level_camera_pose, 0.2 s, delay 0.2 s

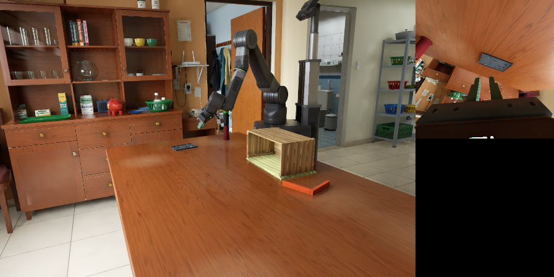R -47 296 1566, -38 70 60, -62 28 -73, 20. Base. Camera 1210, -1 23 97, 100 3 0
R488574641462570560438528427020 B500500500

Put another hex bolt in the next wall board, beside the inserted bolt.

R471588652448558562430512430020
